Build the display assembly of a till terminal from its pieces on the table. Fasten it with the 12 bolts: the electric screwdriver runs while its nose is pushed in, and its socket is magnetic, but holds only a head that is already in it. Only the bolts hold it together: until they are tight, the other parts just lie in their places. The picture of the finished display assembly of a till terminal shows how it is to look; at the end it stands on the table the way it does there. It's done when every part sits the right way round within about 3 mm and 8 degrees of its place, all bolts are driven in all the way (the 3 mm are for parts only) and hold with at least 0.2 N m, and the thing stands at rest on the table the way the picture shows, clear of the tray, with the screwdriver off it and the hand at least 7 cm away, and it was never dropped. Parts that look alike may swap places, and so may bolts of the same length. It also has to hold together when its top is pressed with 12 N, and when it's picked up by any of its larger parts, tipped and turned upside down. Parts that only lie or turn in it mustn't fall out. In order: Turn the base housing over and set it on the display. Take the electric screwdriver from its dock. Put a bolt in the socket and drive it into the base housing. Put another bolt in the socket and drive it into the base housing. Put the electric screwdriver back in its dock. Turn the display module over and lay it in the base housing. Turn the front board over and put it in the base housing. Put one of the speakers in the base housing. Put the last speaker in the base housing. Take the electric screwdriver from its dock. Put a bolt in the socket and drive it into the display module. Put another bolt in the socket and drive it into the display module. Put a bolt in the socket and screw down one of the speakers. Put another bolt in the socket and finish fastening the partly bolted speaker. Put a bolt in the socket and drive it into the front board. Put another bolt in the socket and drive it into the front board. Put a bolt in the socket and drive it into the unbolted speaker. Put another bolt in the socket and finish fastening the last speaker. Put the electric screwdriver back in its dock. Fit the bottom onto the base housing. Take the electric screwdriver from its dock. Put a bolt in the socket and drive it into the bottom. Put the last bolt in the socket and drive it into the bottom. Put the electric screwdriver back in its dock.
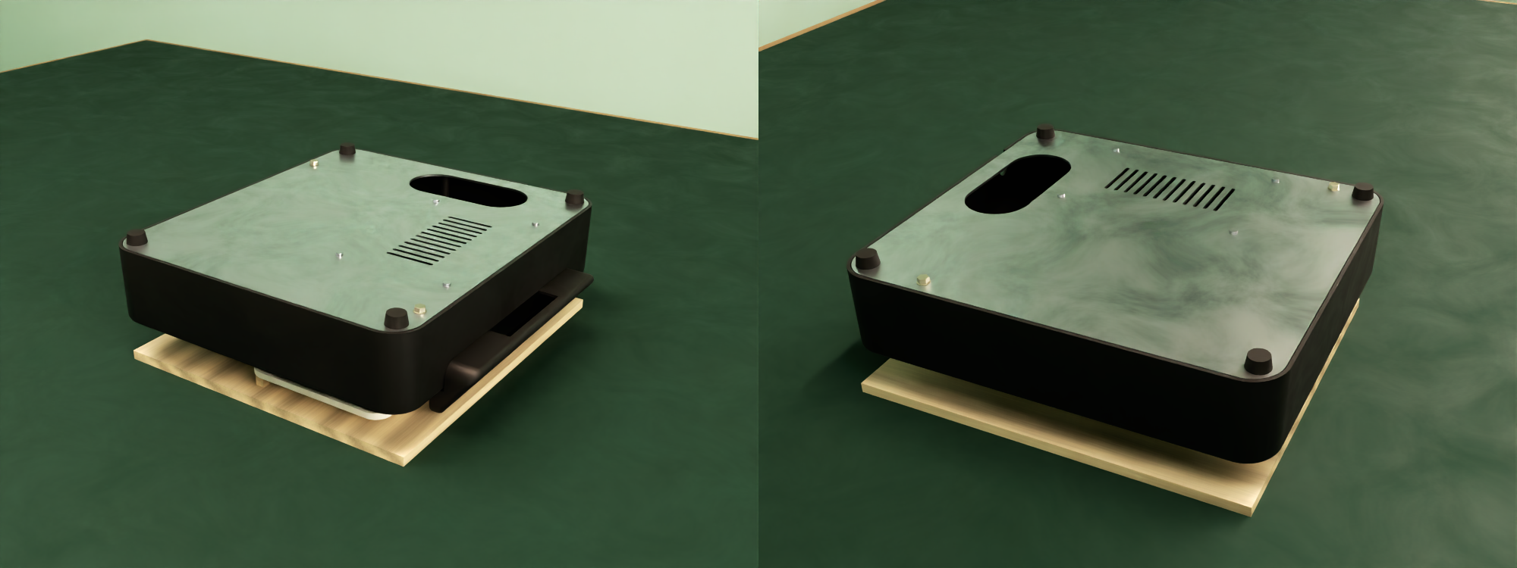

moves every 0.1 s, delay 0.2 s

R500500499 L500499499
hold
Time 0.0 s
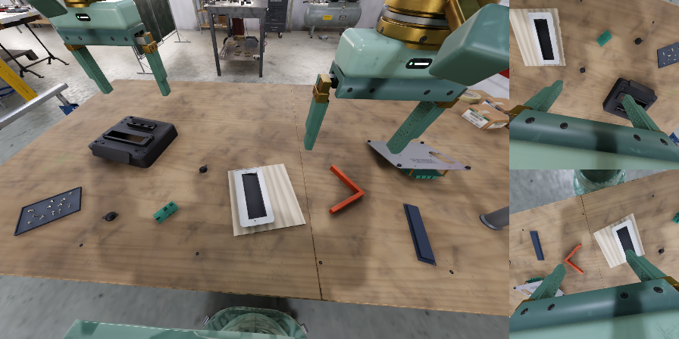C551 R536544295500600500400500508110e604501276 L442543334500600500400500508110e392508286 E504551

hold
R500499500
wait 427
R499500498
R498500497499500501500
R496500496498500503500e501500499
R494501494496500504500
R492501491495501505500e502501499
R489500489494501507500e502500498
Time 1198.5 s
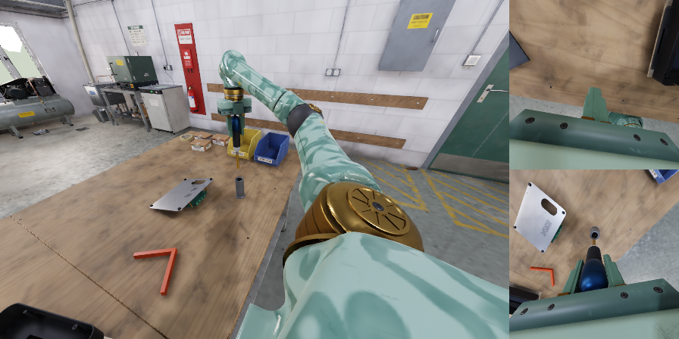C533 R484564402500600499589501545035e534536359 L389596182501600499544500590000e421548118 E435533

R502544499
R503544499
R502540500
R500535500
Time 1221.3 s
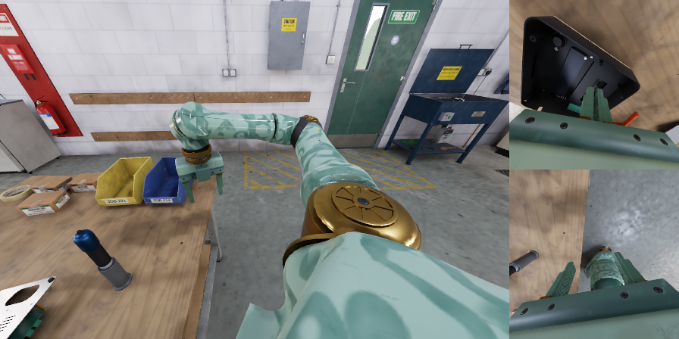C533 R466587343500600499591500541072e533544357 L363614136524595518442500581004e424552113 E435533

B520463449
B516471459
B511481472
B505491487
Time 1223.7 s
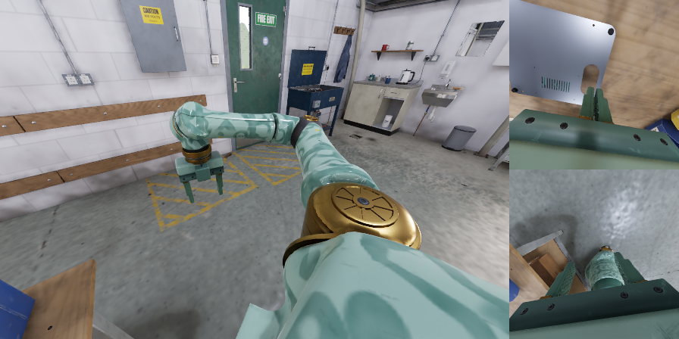C533 R466587343500600499591500541072e535544359 L363614136524595518442500581004e421552117 E435533

hold
hold
hold
hold
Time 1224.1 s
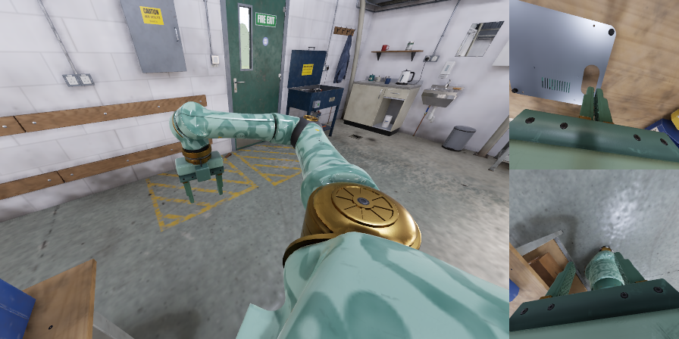C533 R466587343500600499591500541072e535544359 L363614136524595518442500581004e421552117 E435533

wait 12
E505500
E519500
E541500
E568500
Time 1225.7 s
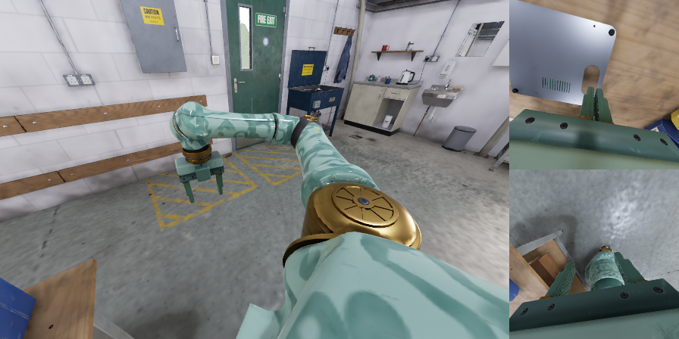C533 R466587343500600499591500541072e536544359 L363614137524595518442500581004e421552118 E435533

E594500
E618500
E639500
E656500
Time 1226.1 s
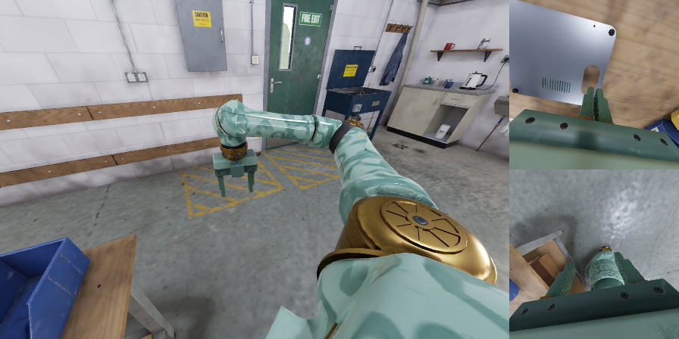C533 R494587348500600499598500518072e566544347 L345614172528595512463500593004e397552140 E449533

E668500
E676500
E679500
E677500
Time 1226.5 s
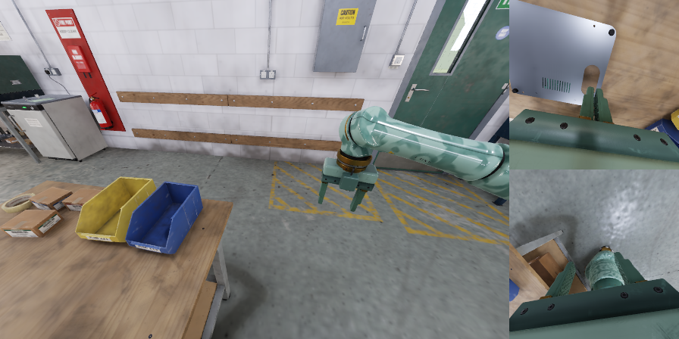C533 R567587328499600499590500456072e624544285 L342614274529595493525500597004e365552218 E485533

E670500
E658500
E641500
E620500
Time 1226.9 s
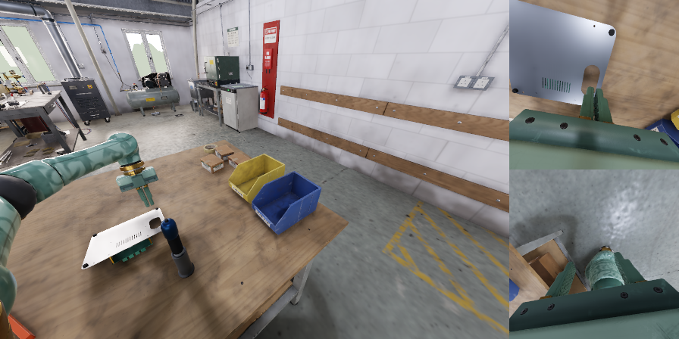C533 R618587255499600500535500406072e630544185 L418614371516595475585500553004e395552314 E529533

E596500
E569500
E542500
hold
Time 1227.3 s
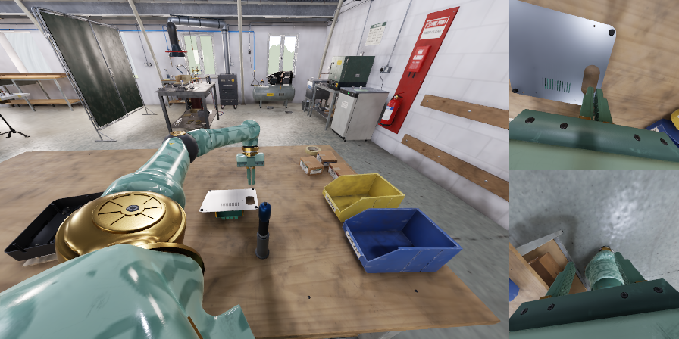C533 R615587189499600500481500402072e587544123 L505614393501595470600500501004e457552356 E561533

hold
hold
hold
hold
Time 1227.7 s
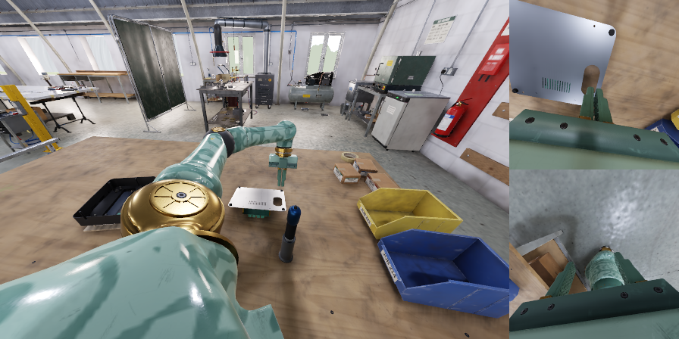C533 R608587173499600501467500406072e571544112 L529614390496595470599500486004e476552361 E569533

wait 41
L499501499
L498505498
L497512496
L495521493501499500500
L494528491
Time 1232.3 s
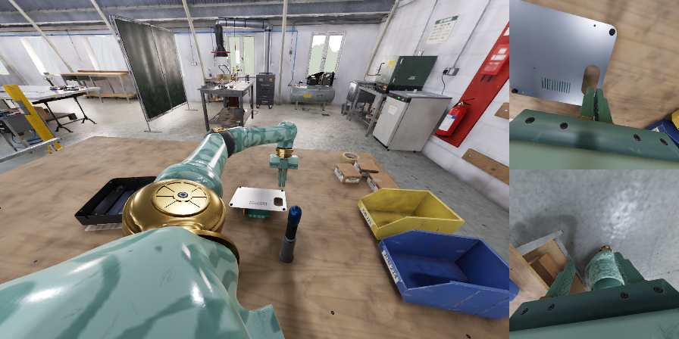C533 R608587173499600501466500406072e571544111 L529615390496595470599500486004e476552361 E569533

L495530491
L497528491
L499523493
L499517496
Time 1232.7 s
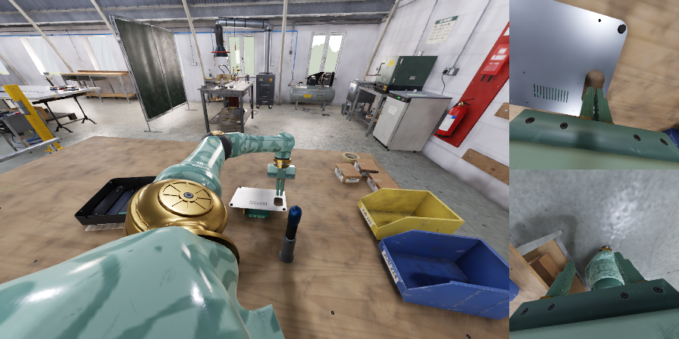C533 R608587173499600501466500406072e571544111 L527626387496596471599500487004e473555361 E569533

L499510498
L500504499
hold
hold
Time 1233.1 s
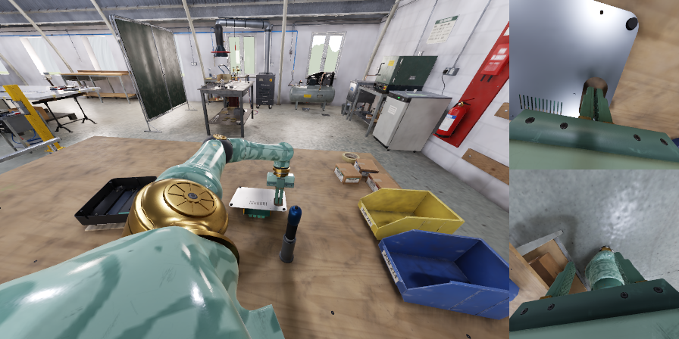C533 R608587173499600501466500406072e571544111 L527634385496596471599500487004e474557361 E569533

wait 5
L499500500500500500536
hold
L499501499
hold
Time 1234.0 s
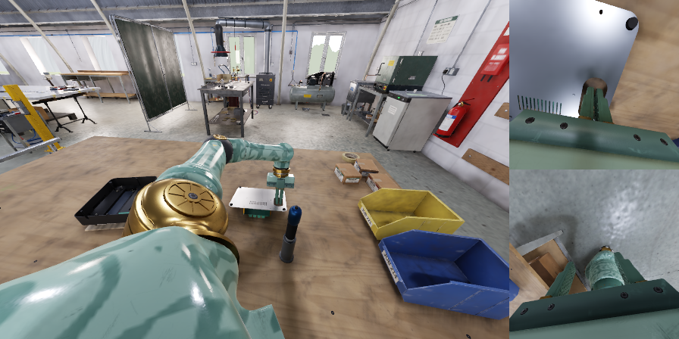C533 R608587173499600501466500406072e571544111 L527634385496596471599500487004e474557361 E569533

hold
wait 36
L500499499
L500496499
L500489499
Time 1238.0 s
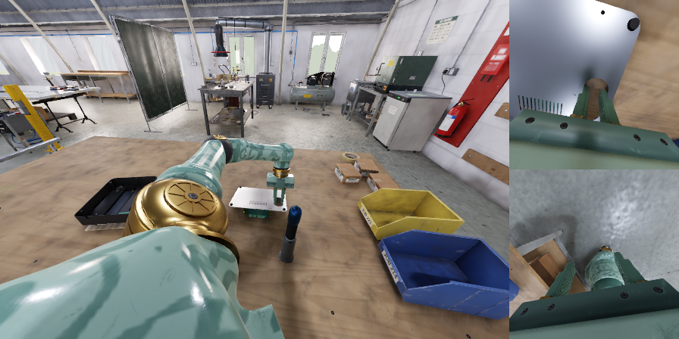C533 R608587173499600501466500406072e571544111 L527634385496596471599500487019e474557361 E569533

L499478500
L499466499500500500500
L503456496500502500500
L508451493501505499500
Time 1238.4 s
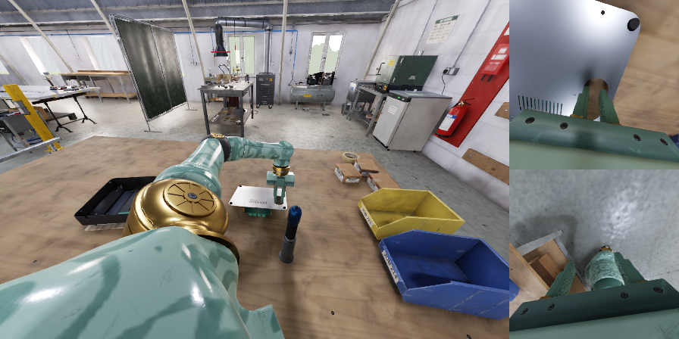C533 R608586173499600500466500406072e571544111 L527630384497596471599499487019e472556361 E569533

L515449488501509498500
L520450485502511497500
L523450483502512497500
L523451483502513496500
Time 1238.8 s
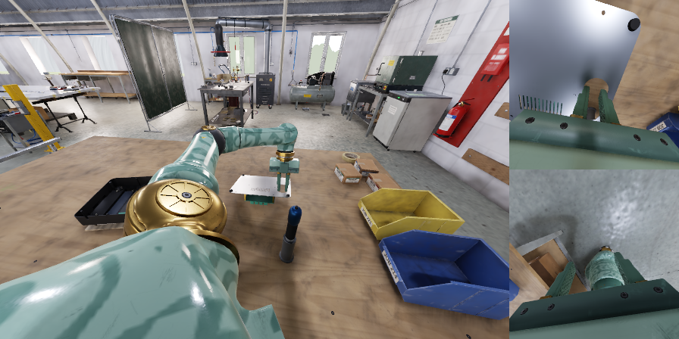C533 R608587173499600500466500406072e571544111 L530611381498596472598496480018e469551361 E569533

L522454485502514496500
L521457484502515496500e518489501
L519460479502516496500
L516464474503517496500
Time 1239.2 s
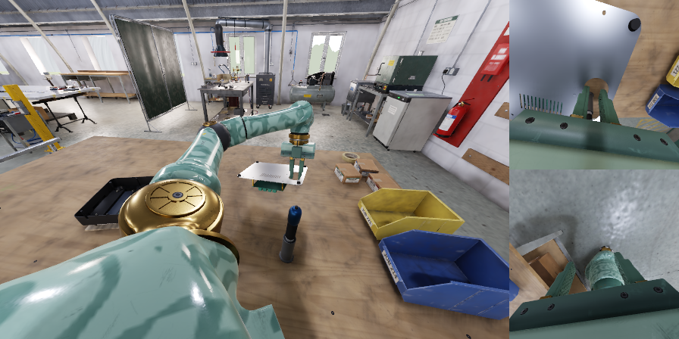C533 R608587173499600500466500406072e571544111 L540591375500597476592491462018e473547361 E569533

L515468470503517496500
L515471470503518495500
L513472471504518496500
L510474471504518496500
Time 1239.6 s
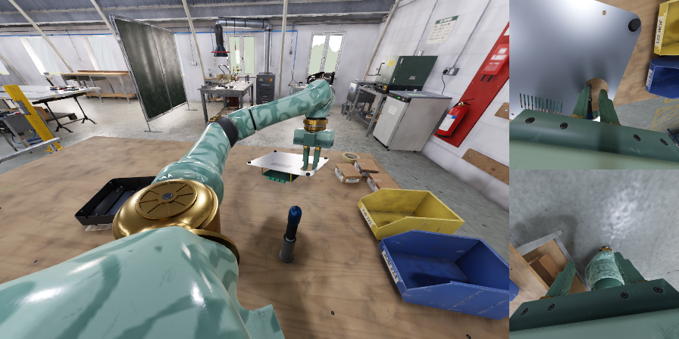C533 R608587173499600500466500406072e571544111 L547577365501598479579486441018e479544362 E569533

L509477471504518496500
L508480471504518496500e511488498
L508482473504518497500
L507483473504518497500e511484497
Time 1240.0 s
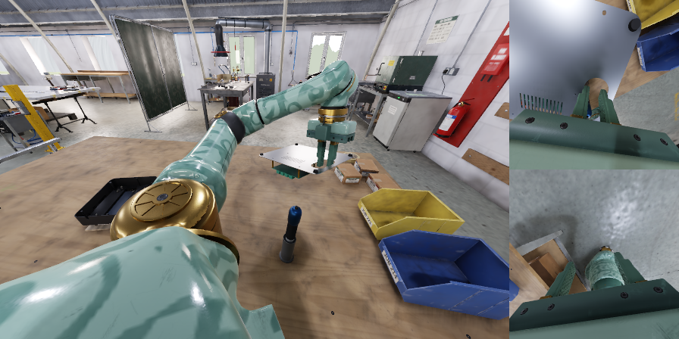C533 R608587173499600500466500406072e571544111 L552567352504599483559485421018e484541361 E569533

Re501504500 L506485471505518497500
L506485470505518497500e513486497
L507486470505518498500
L507483471505518497500e515482494
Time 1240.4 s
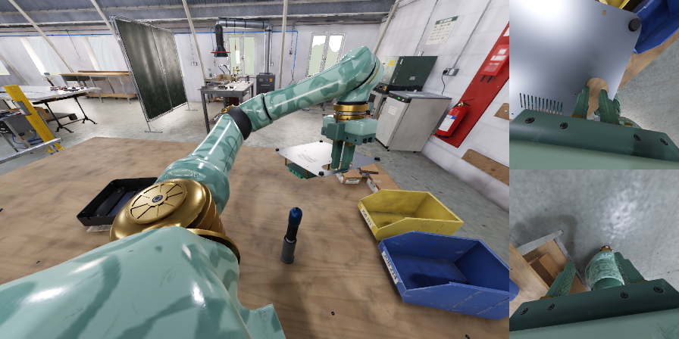C533 R608588173499600500466500406072e571544112 L556561341506599487535486407018e489537360 E569533

L504485471506518498500
L504485471506518498500e515481493
Re501503500 L507487471506518498500
L507486471506518497500e518483491
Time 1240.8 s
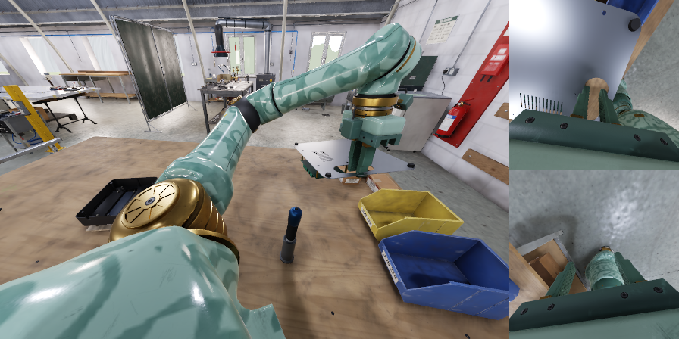C533 R608588173500600500466500406072e571544112 L559555328507599492508491401018e495531358 E569533

Re501504500 L505488471506518498500e515481490
L502487471506518498500
L501494470506518499500
L502494471506518498500
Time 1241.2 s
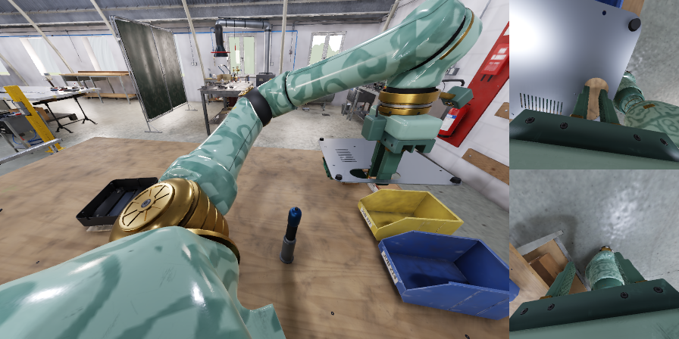C533 R608588173499600500466500406072e571544111 L562550316509600497480499402018e502524355 E569533

L499499470506518498500
L496503469506518498500
L494509468506517498500
L490517468507517499500
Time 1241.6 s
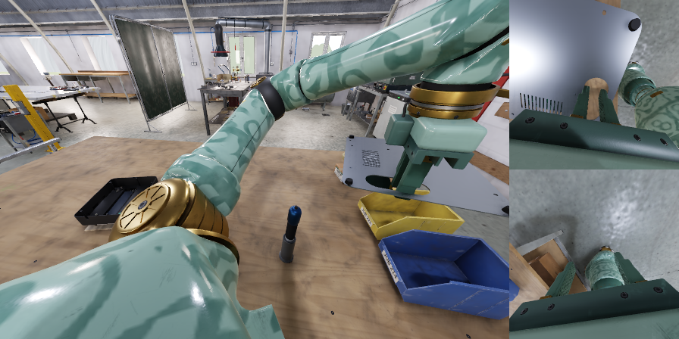C533 R608587173499600501466500406072e571544111 L562548303510599501454506412018e509520350 E569533

L486524468507518499500
L484527469506517499500
L486526471505515499500
L489522476504512499500
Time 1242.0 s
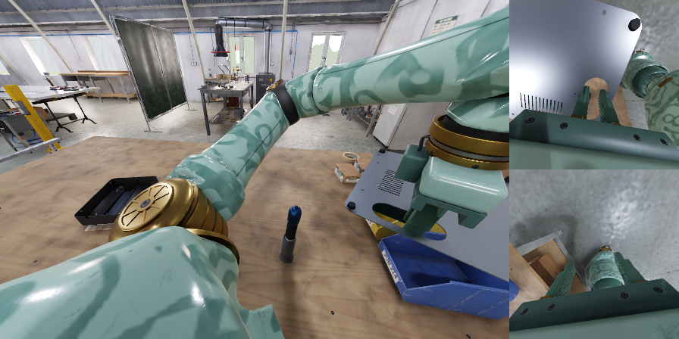C533 R608587173499600500466500406072e571544112 L558556289512599506432513428018e518522346 E569533

L493514484504508499500
L495506491503504499500
L497501497
hold
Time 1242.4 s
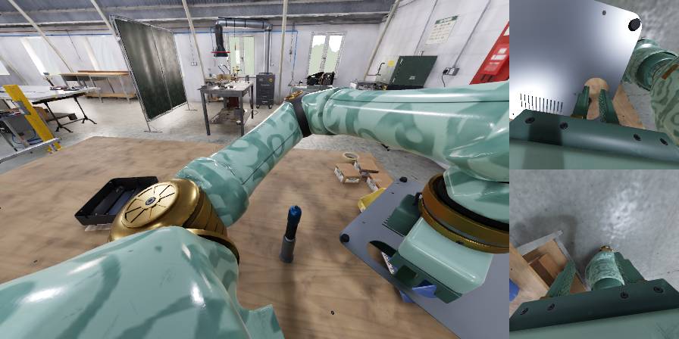C533 R608587173499600500466500406072e571544112 L554566279513599509420516443018e526526342 E569533

hold
hold
hold
hold
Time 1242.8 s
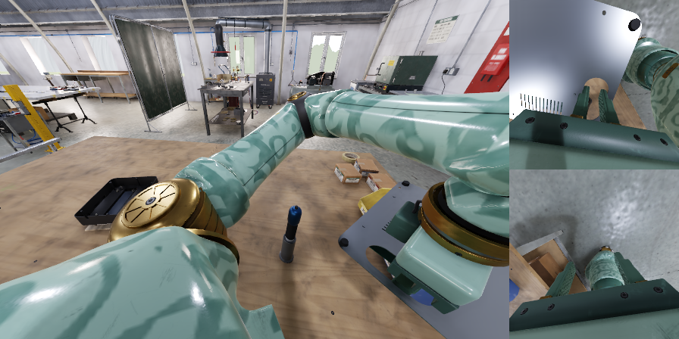C533 R608587173499600500466500406072e571544111 L553567278513599510419516444018e526526341 E569533

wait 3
B499501502
B498502505
B497502507
B496503508
B495504510
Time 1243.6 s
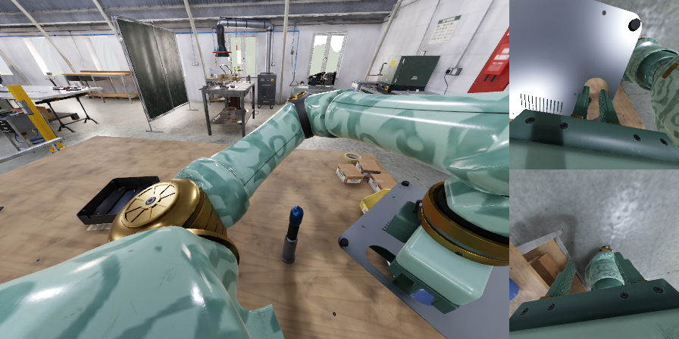C533 R608587173499600501466500406072e571544111 L553567278513599510419516444018e527526341 E569533

B495504512
B494504514
B493505515
B492506516
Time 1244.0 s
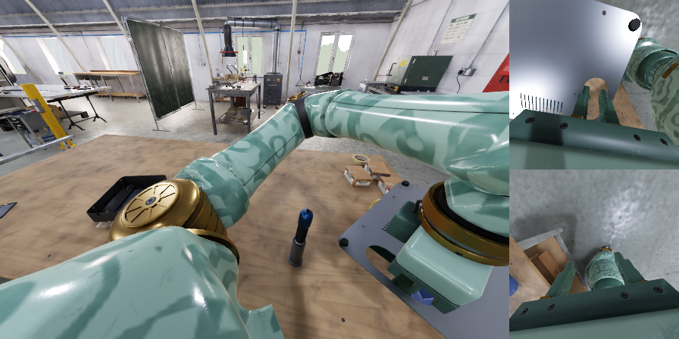C533 R608587173499600500466500406072e571544111 L553567278513599510419516444018e527526341 E569533

B492506517
B492506517
B492506518
B492506518
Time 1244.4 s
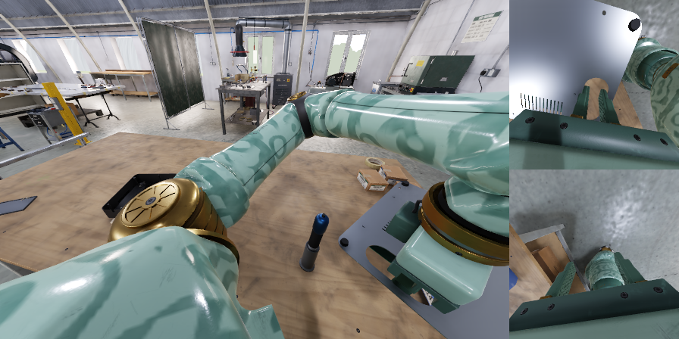C533 R608587173499600500466500406072e571544111 L553567278513599510419516444018e528526340 E569533

B492506517
B493506516
B493505515
B493505514
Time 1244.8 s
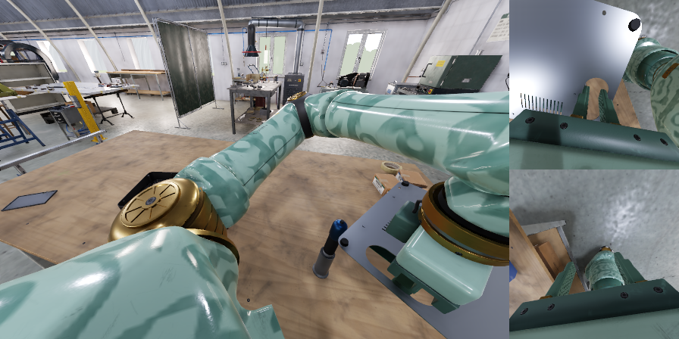C533 R608587173499600500466500406072e571544111 L553567278513599510419516444018e528526340 E569533

B494504513
B495504512
B496503510
B497503507
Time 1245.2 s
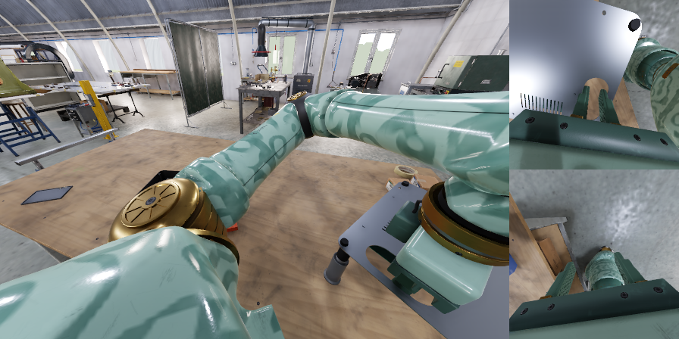C533 R608587173499600500466500406072e571544111 L553567278513599510419516444018e528526341 E569533

B497502505
B498501503
B499500502
B499501502
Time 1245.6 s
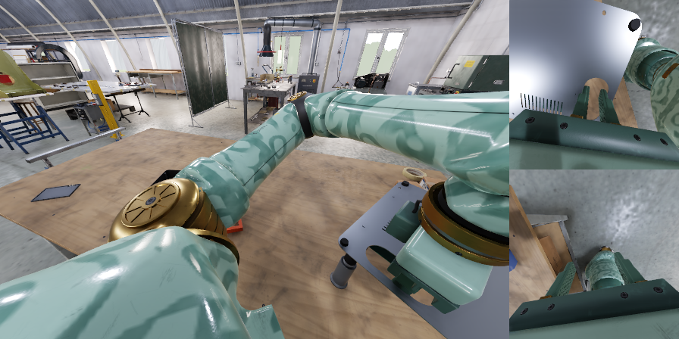C533 R608587173499600500466500406072e571544111 L553567278513599510419516444018e527526341 E569533

B498502504
B497502507
L499497500 B496503509
B495504511
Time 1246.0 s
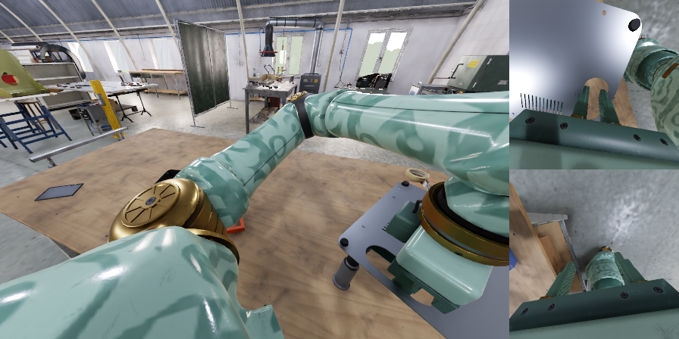C533 R608587173499600501466500406072e571544111 L553567278513599510419516444018e527526341 E569533

B494505513
B493505515
B493505516
B493506517
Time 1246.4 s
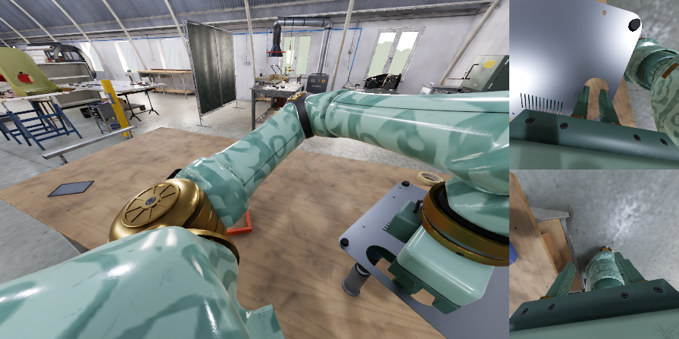C533 R608587173499600501466500406072e571544111 L553566278513599510419516444018e528526340 E569533

B492506517
B492506517
B492506517
B493505516
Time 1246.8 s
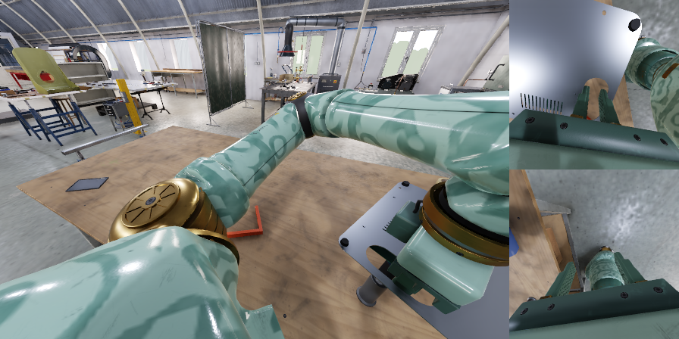C533 R608587173499600500466500406072e571544111 L553567278513599510419516444018e528526340 E569533

B494505514
B494504513
B495504511
B496503508
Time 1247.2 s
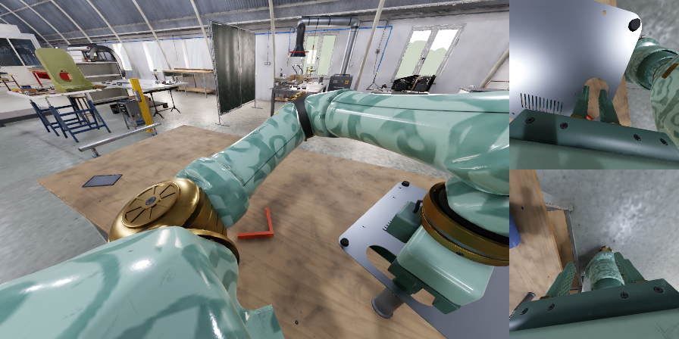C533 R608587173499600500466500406072e571544111 L553566278513599510419516444018e527526341 E569533

B497502505
B498501503
hold
B500501502
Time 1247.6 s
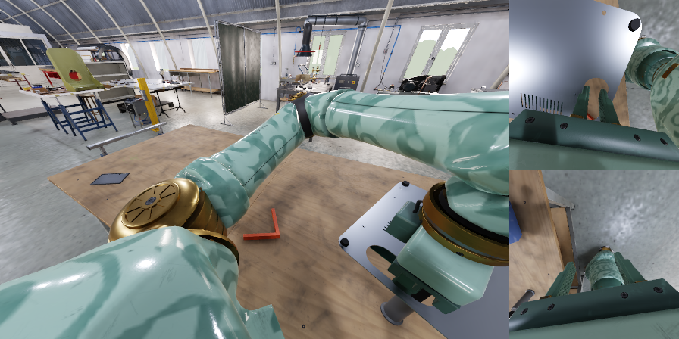C533 R608587173499600500466500406072e571544111 L553566278513599510419516444018e527526341 E569533

B499502504
B498503506
B498504508
B497505510
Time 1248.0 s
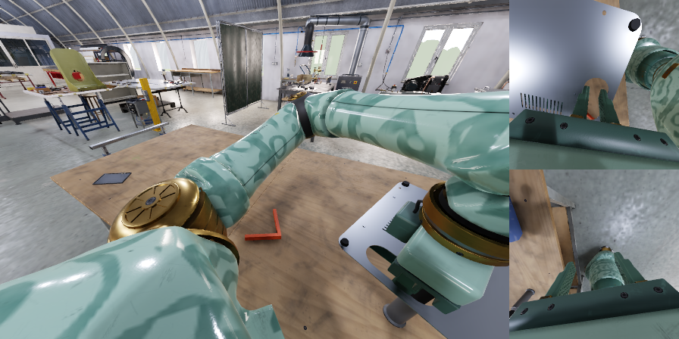C533 R608587173499600501466500406072e571544111 L553567278513599510419516444018e527526341 E569533

B496506512
B496507513
B496508514
B495508516
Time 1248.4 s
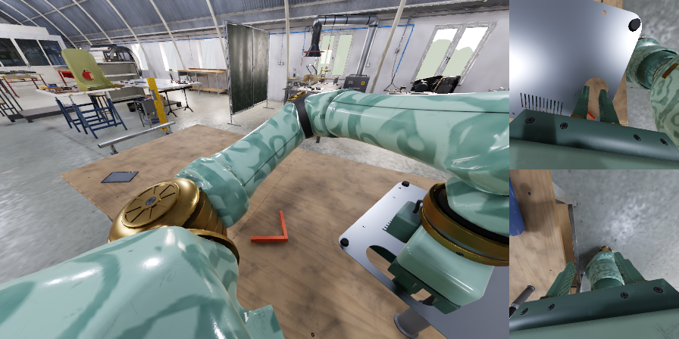C533 R608587173499600501466500406072e571544111 L553566278513599510419516444018e527526340 E569533

B495509517
B495509517
B495509517
B494509518
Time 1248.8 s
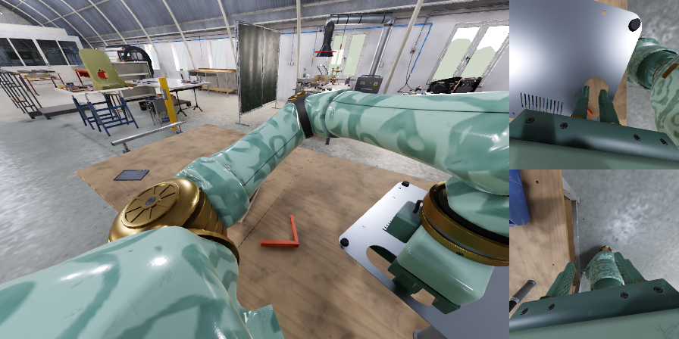C533 R608587173499600501466500406072e571544111 L553566278513599510419516444018e528526340 E569533

B494509518
B495509517
B495509516
B495508515
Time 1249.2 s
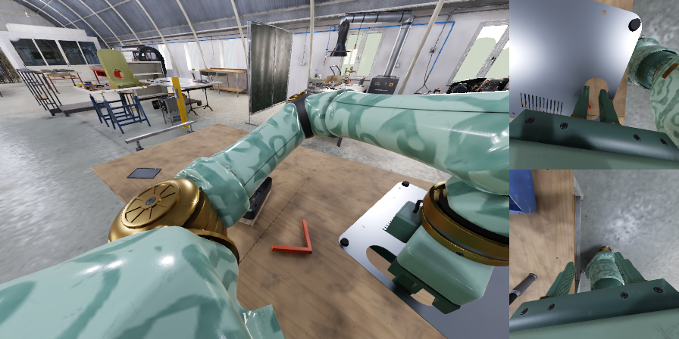C533 R608587173499600500466500406072e571544111 L553566278513599510419516444018e528526340 E569533

B496507514
B496507513
B496506512
B497505510
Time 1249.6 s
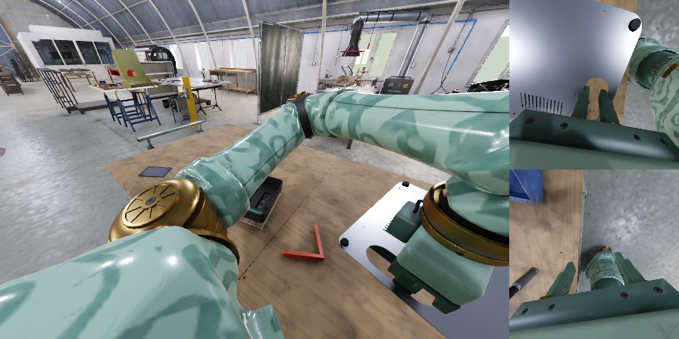C533 R608587173499600500466500406072e571544111 L553566278513599510419516444018e528526340 E569533

B498504508
B498503505
B499502503
hold
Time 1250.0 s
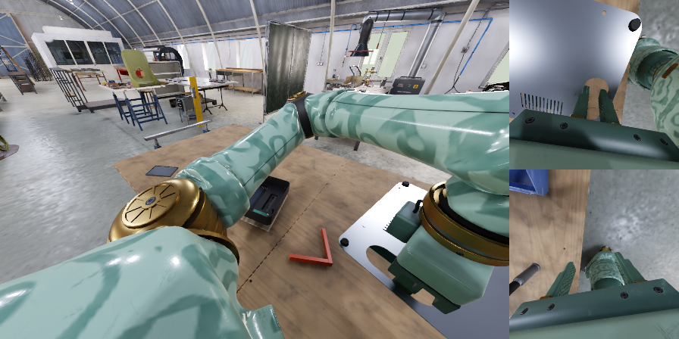C533 R608587173499600500466500406072e571544111 L553566278513599510419516444018e527526341 E569533

B500501502
B499502504
B498504507
B497505510
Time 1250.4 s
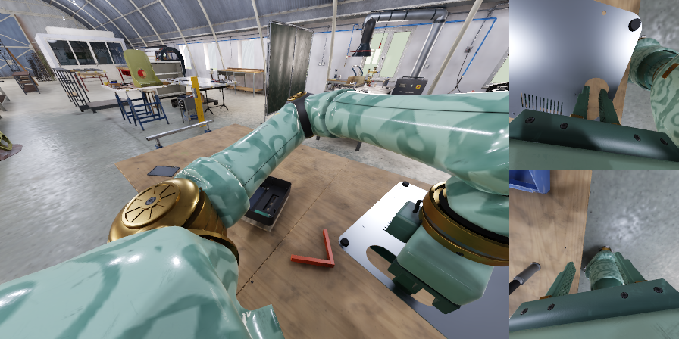C533 R608587173499600501466500406072e571544111 L553566278513599510419516444018e527526341 E569533

B496506512
B495507513
B495508515
B495509517
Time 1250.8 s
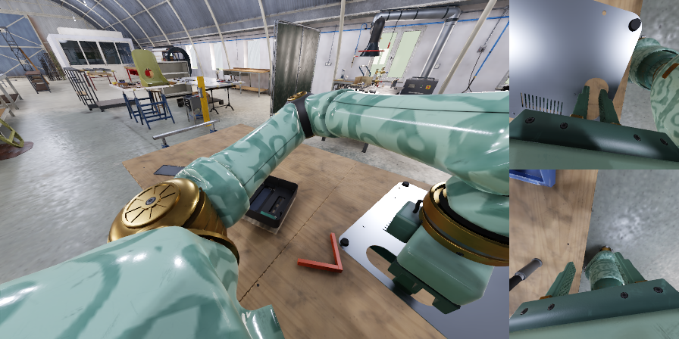C533 R608587173499600501466500406072e571544111 L553566278513599510419516444018e527526340 E569533

B495509517
B495509517
B495508516
B495508515
